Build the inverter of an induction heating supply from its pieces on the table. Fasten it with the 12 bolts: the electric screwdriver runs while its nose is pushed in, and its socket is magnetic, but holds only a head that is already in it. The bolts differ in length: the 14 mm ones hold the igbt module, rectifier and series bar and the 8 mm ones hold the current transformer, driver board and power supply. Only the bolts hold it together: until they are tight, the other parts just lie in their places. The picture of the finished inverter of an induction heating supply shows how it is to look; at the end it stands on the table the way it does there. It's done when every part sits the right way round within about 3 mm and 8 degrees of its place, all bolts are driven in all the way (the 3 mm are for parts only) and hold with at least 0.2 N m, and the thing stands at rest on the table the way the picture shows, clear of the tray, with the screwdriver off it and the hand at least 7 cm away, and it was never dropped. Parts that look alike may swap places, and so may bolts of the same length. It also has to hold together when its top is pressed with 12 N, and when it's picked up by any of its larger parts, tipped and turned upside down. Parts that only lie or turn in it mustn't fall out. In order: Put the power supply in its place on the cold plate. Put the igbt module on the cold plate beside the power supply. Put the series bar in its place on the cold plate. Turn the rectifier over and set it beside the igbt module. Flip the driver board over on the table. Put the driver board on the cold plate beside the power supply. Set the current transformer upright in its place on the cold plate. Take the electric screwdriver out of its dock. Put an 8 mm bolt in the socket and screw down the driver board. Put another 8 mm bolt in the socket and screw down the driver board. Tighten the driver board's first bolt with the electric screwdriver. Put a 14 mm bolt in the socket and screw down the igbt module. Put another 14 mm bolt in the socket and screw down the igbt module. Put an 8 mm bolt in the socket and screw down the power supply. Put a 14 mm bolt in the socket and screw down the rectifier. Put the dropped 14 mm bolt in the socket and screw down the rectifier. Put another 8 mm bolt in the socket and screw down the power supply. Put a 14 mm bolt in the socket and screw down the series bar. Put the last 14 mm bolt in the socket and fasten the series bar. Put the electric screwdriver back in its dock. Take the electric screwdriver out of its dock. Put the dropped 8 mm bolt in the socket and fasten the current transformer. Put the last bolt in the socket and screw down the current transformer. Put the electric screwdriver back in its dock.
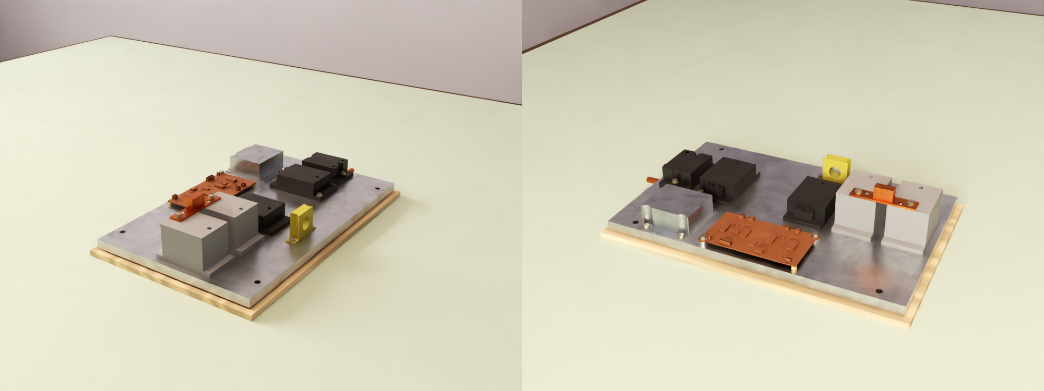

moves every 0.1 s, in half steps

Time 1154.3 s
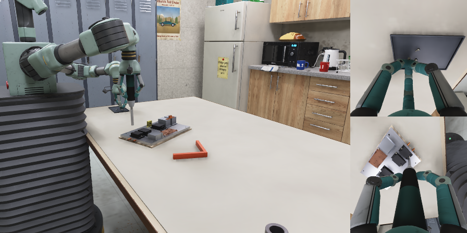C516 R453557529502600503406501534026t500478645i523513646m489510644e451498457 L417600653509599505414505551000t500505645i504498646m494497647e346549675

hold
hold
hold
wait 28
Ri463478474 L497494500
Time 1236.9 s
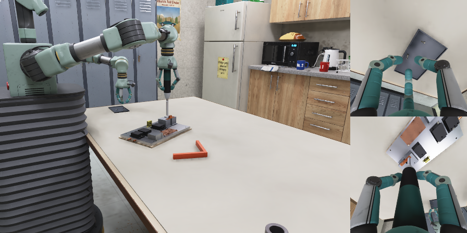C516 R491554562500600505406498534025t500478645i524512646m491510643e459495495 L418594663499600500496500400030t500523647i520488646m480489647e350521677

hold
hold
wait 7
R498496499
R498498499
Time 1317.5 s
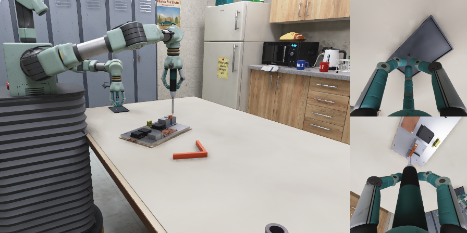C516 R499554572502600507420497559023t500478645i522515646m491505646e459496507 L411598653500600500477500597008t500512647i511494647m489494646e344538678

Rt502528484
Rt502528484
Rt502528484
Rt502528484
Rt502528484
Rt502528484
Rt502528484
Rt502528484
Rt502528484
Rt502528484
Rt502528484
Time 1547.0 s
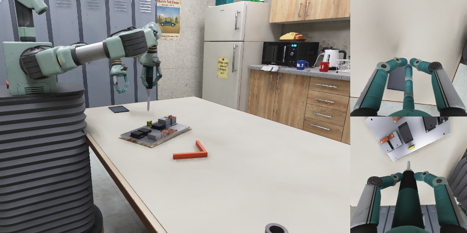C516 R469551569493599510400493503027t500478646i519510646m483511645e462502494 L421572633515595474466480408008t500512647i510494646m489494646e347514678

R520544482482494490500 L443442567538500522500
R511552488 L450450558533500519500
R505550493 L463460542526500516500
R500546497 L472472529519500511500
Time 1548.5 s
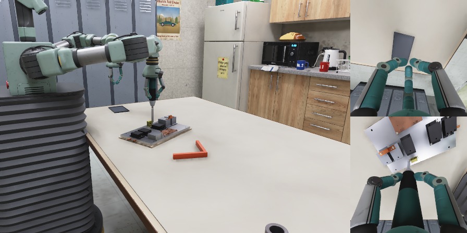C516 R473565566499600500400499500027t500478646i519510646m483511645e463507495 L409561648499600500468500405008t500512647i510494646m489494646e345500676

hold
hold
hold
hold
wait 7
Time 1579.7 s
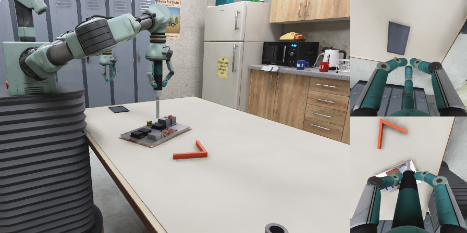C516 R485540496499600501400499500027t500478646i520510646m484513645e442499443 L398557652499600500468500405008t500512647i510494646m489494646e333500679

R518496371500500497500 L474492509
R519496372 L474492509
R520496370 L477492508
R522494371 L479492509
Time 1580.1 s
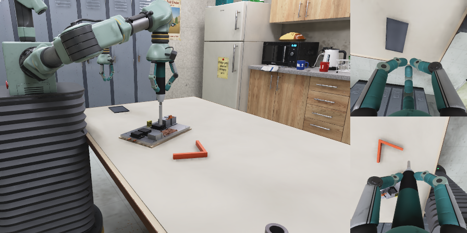C516 R488540475500600501400500500027t500478646i520510646m484513645e435503434 L394556653499600500468500405008t500512647i510494646m489494646e329500679

R522494371500500500500 L480492508
R522494371 L481494506498500499500
R520496375 L483494507
R519496379m534477470 L484496506
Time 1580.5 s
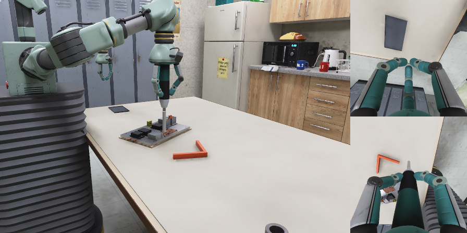C516 R492540455499600502400499500027t500478646i520510646m484513645e431506429 L392556654500600500468500405008t500512647i510494646m489494646e326500680

R516494394500500497500 L487494505
R513494409 L488496504
R508492433
R504492452 L492498504
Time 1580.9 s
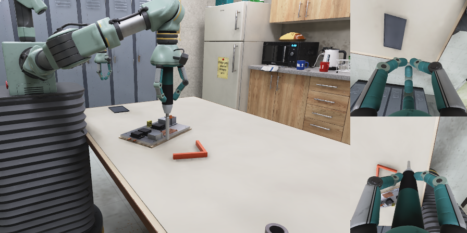C516 R495541439500600502400500500027t500478646i520510646m484513645e430506427 L390555655500600500468500405008t500512647i510494646m489494646e324500680

R502492472
hold
hold
R496494499
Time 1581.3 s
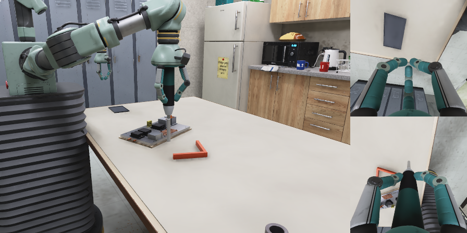C516 R496540436500600502400500500027t500478646i520510646m484513645e430506428 L390555655500600500468499405008t500512647i510494646m489494646e323500680

hold
hold
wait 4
B500498500
B500492500
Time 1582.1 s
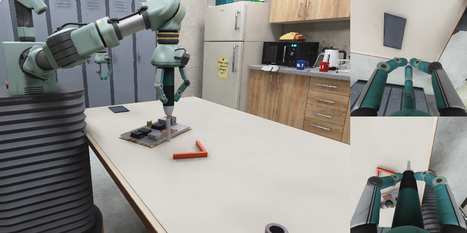C516 R496540436500600501400500500027t500478646i520510646m484513645e430506427 L390555655500600499468499405008t500512647i510494646m489494646e324500680

B500483500
B500474500
L501494491 B500465500
B500457500
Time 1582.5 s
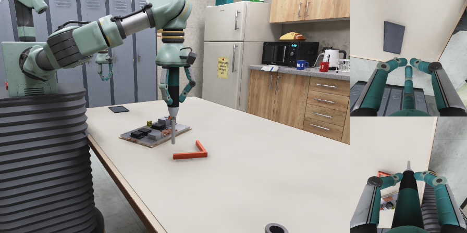C516 R500540427501600501400501500027t500478646i520510646m484513645e435506419 L395555647500600499468499405008t500512647i510494646m489494646e329500671

B499451500
B499445500
B500440500
B500437500
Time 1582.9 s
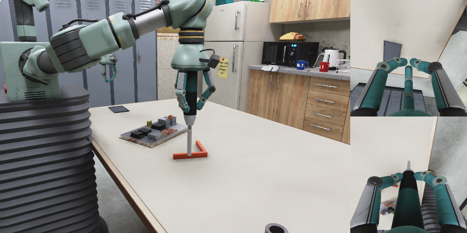C516 R511540407501600501400501500027t500478646i520510646m484513645e446506399 L406555627500600499468499405008t500512647i510494646m489494646e340500651

B499434500
B499433500
B500433500
B500435500
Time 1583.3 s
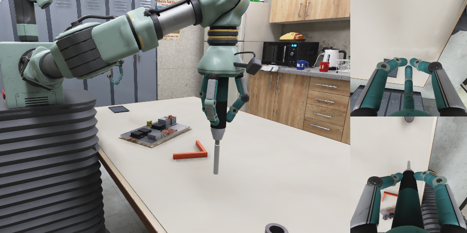C516 R526541382500600502400500500027t500478646i520510646m484513645e460506375 L420555602500600500468500405008t500512647i510494646m489494646e353500627

B500437501
B499441501
B499447500
B499453500
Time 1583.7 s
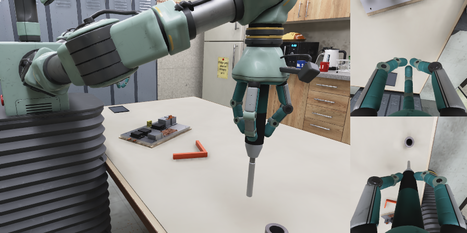C516 R538541361500600502400500500027t500478646i520510646m484513645e472506353 L432555580500600500468500405008t500512647i510494646m489494646e365500605

B500460500
B500468500
B500477500
B500486500
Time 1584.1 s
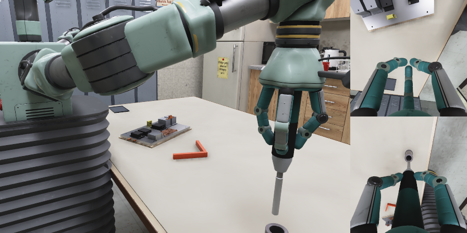C516 R545541349500600502400500500027t500478646i520510646m484513645e479506340 L439555568500600500468500405008t500512647i510494646m489494646e372500593

hold
hold
hold
hold
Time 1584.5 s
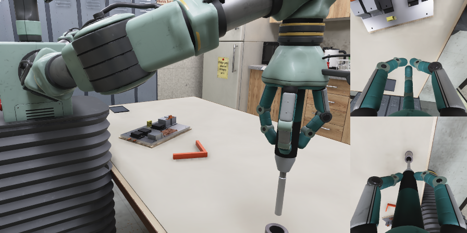C516 R545540348500600501400501499027t500478646i520510646m484513645e480506339 L439555567500600499468499405008t500512647i510494646m489494646e373500591

hold
hold
hold
hold
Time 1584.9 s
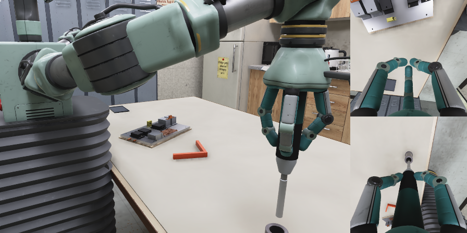C516 R546541347500600502400500500027t500478646i520510646m484513645e480506339 L440555567500600500468500405008t500512647i510494646m489494646e373500591

hold
hold
hold
hold
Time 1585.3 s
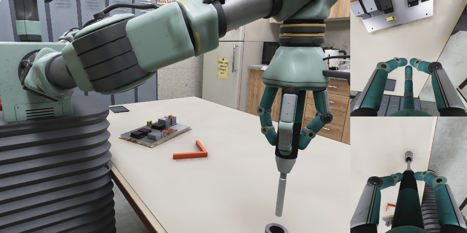C516 R546540348500600501400500500027t500478646i520510646m484513645e480506339 L439555567500600500468499405008t500512647i510494646m489494646e373500591

hold
hold
hold
hold
hold
hold
hold
hold
hold
hold
hold
hold
hold
hold
hold
hold
hold
hold
hold
hold
Rm534476470
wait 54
Rt499531482
Rt499531482
Rt499531482
Rt499531482
Rt499531482
Rt499531482
Rt499531482
Rt499531482
Rt499531482
Rt499531482
Rt499531482
Rt499531482
Rt499531482
Rt499531482
Rt499531482
Rt499531482
Rt499531482
R497502500t499531482
R497510500t499531482
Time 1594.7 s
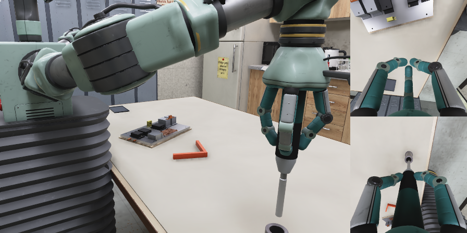C516 R546541347500600501400500500027t500478646i520510646m484513645e480506339 L440555567500600500468500405008t500512647i510494646m489494646e373500591

R498522499t499531482
R498530499t499531482
R498536499t499531482
R496538502t499531482
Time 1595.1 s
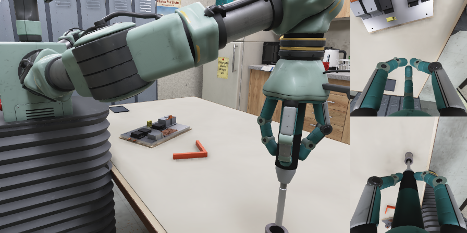C516 R546546347500600501400500500027t500478646i520510646m484513645e479509339 L440555567500600500468500405008t500512647i510494646m489494646e373500591

R494546501500500500500t499531482
R494558501t499531482
R496570499t499531482
R496578499t499531482
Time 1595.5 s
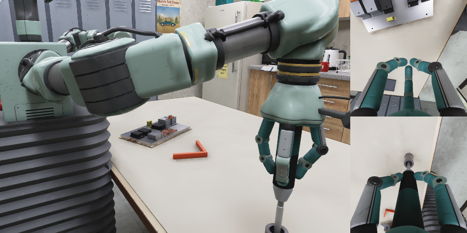C516 R546555347500600501400500499027t500478646i520510646m484513645e478514337 L440555567500600500468500405008t500512647i510494646m489494646e373500591

R496578499t499531482
R496570499t499531482
R497554500t499531482
R496536502t499531482
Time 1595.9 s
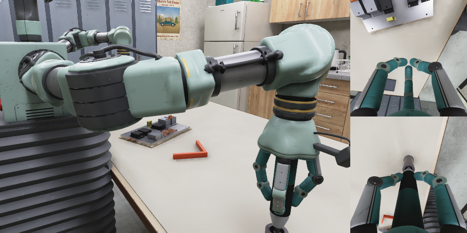C516 R546567347500600501400500499027t500478646i520510646m484513645e477518335 L440555567500600500468500405008t500512647i510494646m489494646e373500591

R497522500t499531482i463480472
R497512500t499531482
R497504500t499531482
Rt499531482
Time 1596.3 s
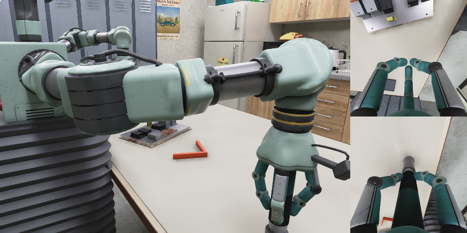C516 R546571347500600502400500500027t500478646i520510646m484513645e477519335 L440555567500600500468500405008t500512647i510494646m489494646e373500591

Rt499531482
Rt499531482
Rt499531482m534475469
Rt499531482
Rt499531482
Rt499531482
Rt499531482
R497498500t499523489i472485483m526481481
Rt500507497i491495496m508494496
Rt500499500i501500500m499500500
R497496500t500498500i502501500m498501500
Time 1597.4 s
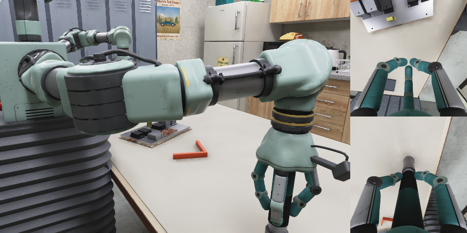C516 R546572347500600502400500499031t500476646i522511647m483514646e477520335 L439555567500600500468500405008t500512647i510494646m489494646e373500591

Rt500497500i502501500m498501500
Rt500496500i503502500m496502500
Rt500491500i508506500m489504500
Rt500493500i507505500m490503501
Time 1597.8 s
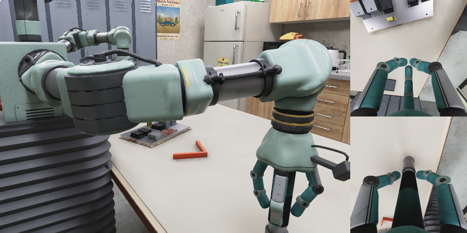C516 R546572347500600502400500499045t500469646i527514647m476517646e477520335 L440555567500600500468500405008t500512647i510494646m489494646e373500591

Rt500495500i504504500m493501501
hold
R497494500
R497486500m499500500
R497472500
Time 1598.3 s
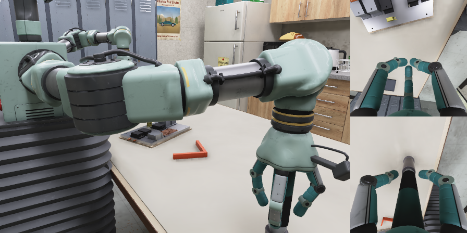C516 R546571347500600502400500500051t500466646i529517647m471517647e477519335 L440555567500600500468500405008t500512647i510494646m489494646e373500591

R497450500
R496430502
R496414502
R497406500
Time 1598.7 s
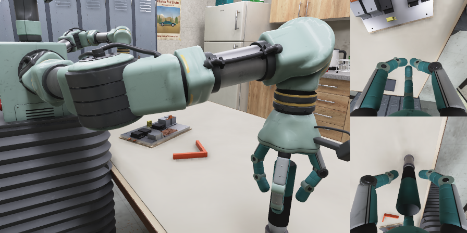C516 R546563347500600502400500500052t500466646i529517647m471517647e477517336 L439555567500600500468500405008t500512647i510494646m489494646e373500591

R497400500
R497400500
R496404499
R496412499
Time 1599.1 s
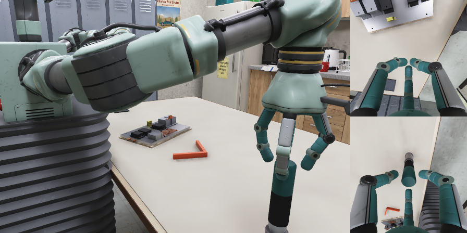C516 R546548347500600502400500499052t500466646i529517647m471517647e480511338 L440555567500600500468500405008t500512647i510494646m489494646e373500591

R496430499
R496448499
R496468502
hold
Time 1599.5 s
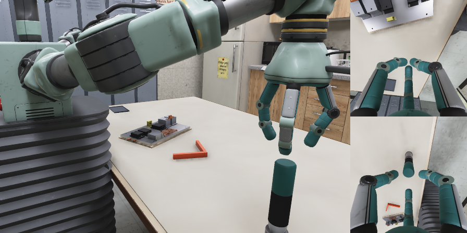C516 R546538347500600502400500500052t500466646i529517647m471517647e481506340 L439555567500600500468500405008t500512647i510494646m489494646e373500591

hold
hold
hold
hold
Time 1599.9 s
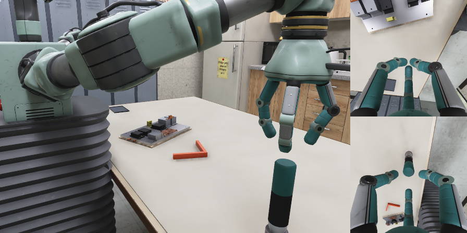C516 R546538347500600501400500500052t500466646i529517647m471517647e481505340 L440555567500600500468500405008t500512647i510494646m489494646e373500591

hold
hold
hold
hold
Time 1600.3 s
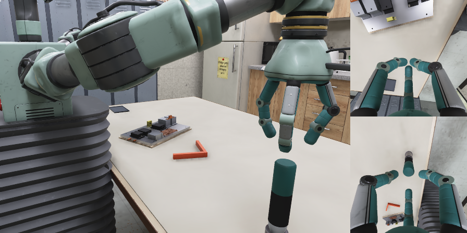C516 R546538347500600501400500500052t500466646i529517647m471517647e481505340 L440555567500600500468500405008t500512647i510494646m489494646e373500591

done
